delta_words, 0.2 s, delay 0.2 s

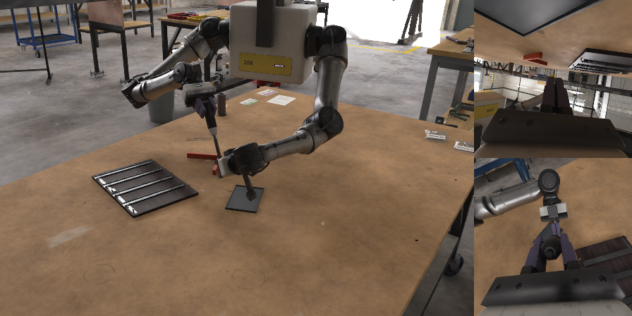R -83 452 1290, 43 46 -78, -87 0 -49, 27. L -28 608 1192, -40 57 72, -87 0 -49, 2. Base. Camera 705, 1 43 90, 100 -2 0

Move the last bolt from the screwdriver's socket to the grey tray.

R left 2 up 6 away 4 tipaway 0 close 27 L right 1 down 5 near 3 tipaway 0 close 2 B500500500
